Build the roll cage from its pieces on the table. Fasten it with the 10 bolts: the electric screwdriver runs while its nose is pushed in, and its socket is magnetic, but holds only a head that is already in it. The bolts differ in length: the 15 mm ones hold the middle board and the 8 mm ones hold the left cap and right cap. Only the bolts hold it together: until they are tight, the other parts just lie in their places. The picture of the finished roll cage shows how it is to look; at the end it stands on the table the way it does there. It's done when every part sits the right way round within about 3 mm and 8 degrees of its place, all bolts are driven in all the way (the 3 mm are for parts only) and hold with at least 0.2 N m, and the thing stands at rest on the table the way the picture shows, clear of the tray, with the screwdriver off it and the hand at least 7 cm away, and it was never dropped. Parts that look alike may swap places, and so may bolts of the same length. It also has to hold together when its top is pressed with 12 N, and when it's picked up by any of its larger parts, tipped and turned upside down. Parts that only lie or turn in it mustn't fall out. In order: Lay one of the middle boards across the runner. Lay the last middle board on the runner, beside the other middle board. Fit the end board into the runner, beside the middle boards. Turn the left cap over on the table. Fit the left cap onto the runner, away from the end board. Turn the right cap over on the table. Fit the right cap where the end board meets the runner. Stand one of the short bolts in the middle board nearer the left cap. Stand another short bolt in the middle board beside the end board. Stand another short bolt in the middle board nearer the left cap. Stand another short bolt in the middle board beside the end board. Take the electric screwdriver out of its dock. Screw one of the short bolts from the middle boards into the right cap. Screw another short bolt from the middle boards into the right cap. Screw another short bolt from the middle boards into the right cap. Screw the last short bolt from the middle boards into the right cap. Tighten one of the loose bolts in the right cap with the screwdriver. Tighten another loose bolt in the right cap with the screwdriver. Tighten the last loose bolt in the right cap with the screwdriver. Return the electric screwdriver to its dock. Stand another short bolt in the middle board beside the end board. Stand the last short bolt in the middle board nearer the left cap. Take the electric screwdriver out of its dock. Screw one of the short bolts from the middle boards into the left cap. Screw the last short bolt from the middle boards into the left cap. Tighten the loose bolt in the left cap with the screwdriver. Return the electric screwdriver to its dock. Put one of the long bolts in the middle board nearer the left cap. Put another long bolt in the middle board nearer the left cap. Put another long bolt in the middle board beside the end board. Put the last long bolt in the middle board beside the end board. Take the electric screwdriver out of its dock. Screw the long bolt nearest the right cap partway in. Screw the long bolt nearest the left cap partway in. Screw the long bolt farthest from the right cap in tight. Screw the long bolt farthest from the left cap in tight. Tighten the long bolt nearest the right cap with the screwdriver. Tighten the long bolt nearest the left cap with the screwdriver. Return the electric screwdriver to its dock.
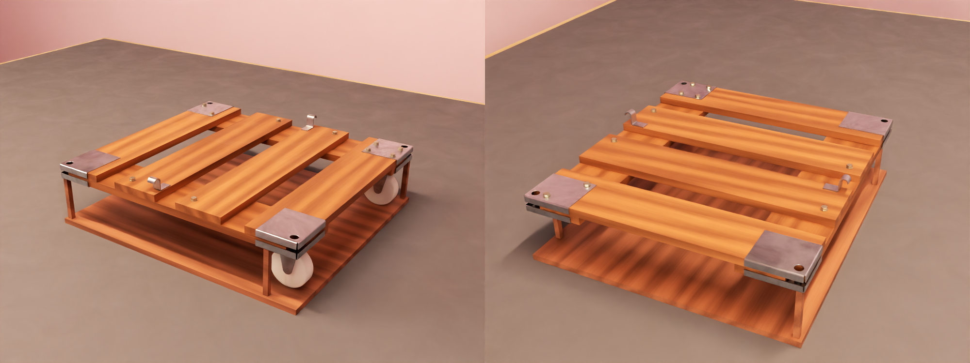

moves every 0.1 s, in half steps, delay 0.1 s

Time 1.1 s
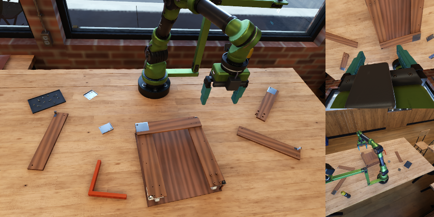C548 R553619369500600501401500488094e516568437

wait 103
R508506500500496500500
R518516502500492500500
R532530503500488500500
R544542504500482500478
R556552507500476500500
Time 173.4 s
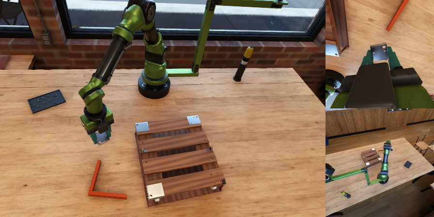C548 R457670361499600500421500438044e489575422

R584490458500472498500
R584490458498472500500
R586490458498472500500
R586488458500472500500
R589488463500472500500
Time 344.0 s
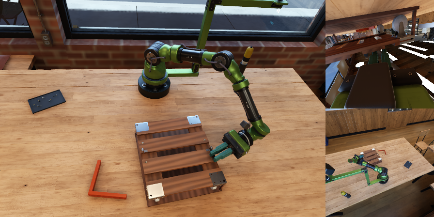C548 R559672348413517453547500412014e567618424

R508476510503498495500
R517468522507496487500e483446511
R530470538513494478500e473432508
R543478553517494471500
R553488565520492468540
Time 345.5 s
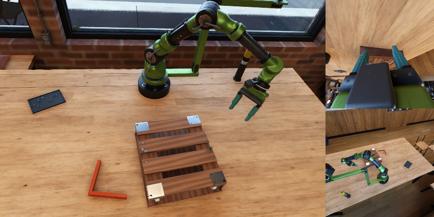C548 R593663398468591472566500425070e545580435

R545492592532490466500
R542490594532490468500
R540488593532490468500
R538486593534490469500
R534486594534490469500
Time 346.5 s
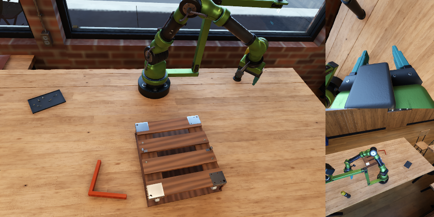C548 R613656449525591533579500439070e529571437

R520482593537490474500
R518484592537490474500
R516488592534490475500
R513490585531492480500
R510494572526494485500
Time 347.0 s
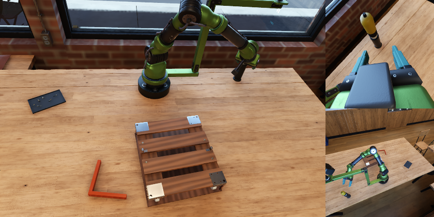C548 R618652474540568562584500446070e528575428

R508498555519494488500
R507502532
R505502513504498499500
R501502504502500500500
R500500500
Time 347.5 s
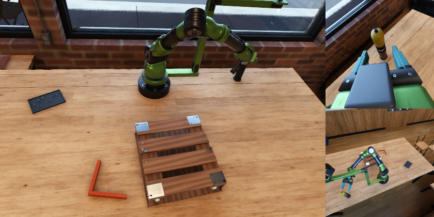C548 R619652484541557571586500449070e532581421

hold
hold
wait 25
R503504505
R507510514
R513518524
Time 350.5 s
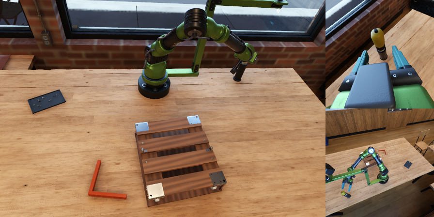C548 R620652485542558570586500449070e532581420

R520526531
R523530534
R521526534
R517520526
R512514519
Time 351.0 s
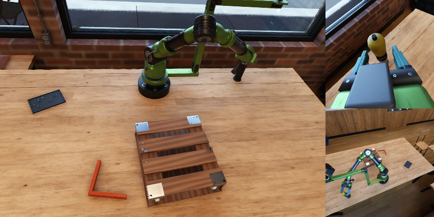C548 R625659494541557571586500449070e541586421

R509512512
R508508510
R506506510
R504508509
R503508505
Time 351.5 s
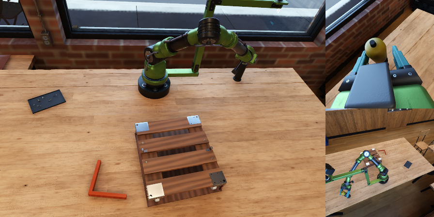C548 R627662497542558570586500449070e546589423

R502504502
hold
R500498500500500500460
R500498500500500500460
R500500500500500500460
R500500500500500500460
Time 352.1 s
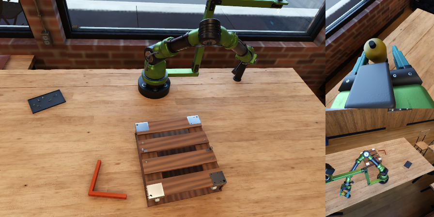C548 R628662497542558570586500449068e547589423

R500500500500500500471
hold
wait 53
R500498500
R500484500
R500466500
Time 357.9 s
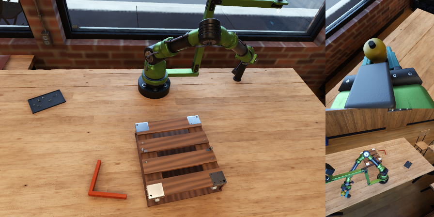C548 R628662497542558570586500449040e547589423

R500444498
R500428498
R500422498
R502424498
R502426498e467464536
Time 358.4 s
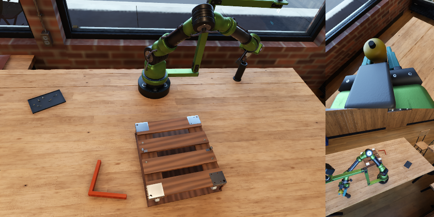C548 R627645497542558570586500449040e540580428

R501428494500502498500
R499444477500510498500
R496464456500516500500
R490486434500522500500
R488500419500526500500
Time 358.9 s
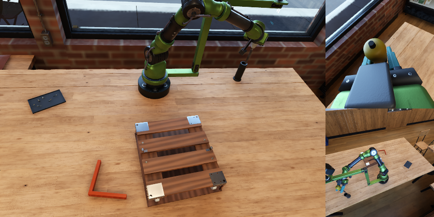C548 R627631490548557566581500442040e530572435

R484508408500530500500
R481508405500530500500
R475506404500532500500
R469504403500532500500
R467506402500532502500
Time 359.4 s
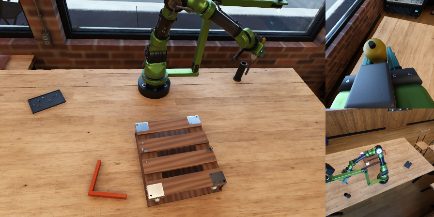C548 R622633465565557550561500421040e515568437

R467508404500532502500e466484541
R465506404500532500500
R461504403500532500500e487486565
R458504404500532500500
R458504404500532500500
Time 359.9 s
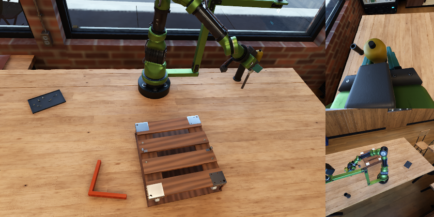C548 R612635439577557528535500406040e506564449

R458504406500532500500
R455506410500532500500
R452508413500532500500
R450506413500532500500
R448506414500532500500
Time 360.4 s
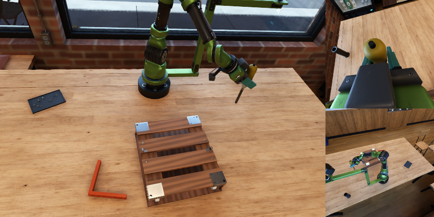C548 R600636414582557504505500400040e511563463

R444506413500532500500
R443504417500532500500
R443504419500534502500
R440506421500534502500
R435508424500532500500
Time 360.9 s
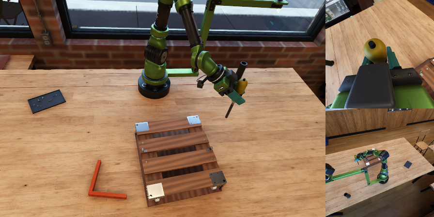C548 R584638391579558479475500403040e510563462

R433508427500532500500
R434508430500532500500
R437506436500530500500
R439504443500528500500
R449504453500524500500
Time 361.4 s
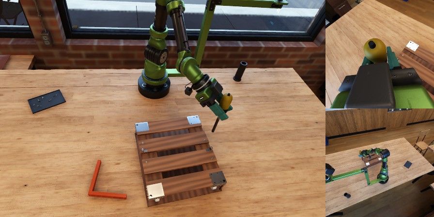C548 R567640372570557458448501414040e507563458

R463506465500518500500
R480506481500512500500
R490502491
hold
hold
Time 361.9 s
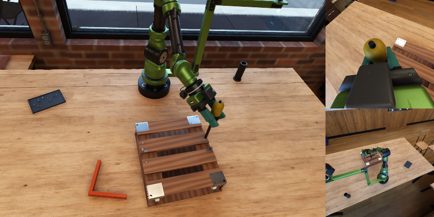C548 R560642366565557450438501421040e505563455

hold
hold
hold
R500500500
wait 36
R500504500
R500508500
R502510500
R502508500
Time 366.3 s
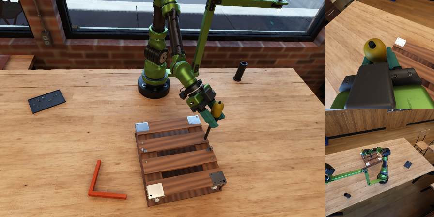C548 R560643366565557450438501421040e504563454

R500508502
R498506502
R498506500
R500508500
R500508500
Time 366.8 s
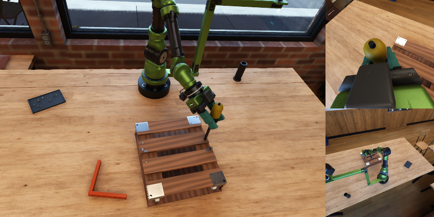C548 R560644366565557450438501421040e503563452

R500508500
hold
R500506500
hold
hold
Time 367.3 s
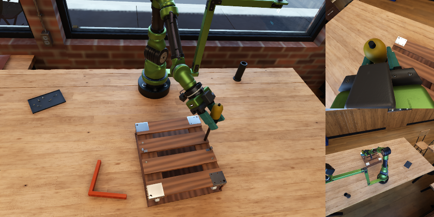C548 R560645366565557450438501421040e502563451

hold
hold
R500502500
R500500500
hold
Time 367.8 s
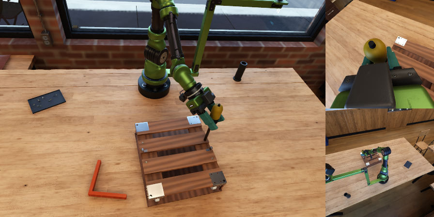C548 R560645365565557450438501421040e502563451

R498500502
hold
hold
R500502500
hold
hold
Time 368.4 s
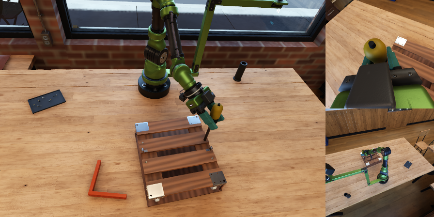C548 R560645366565557450438501421040e502563452

hold
hold
hold
hold
hold
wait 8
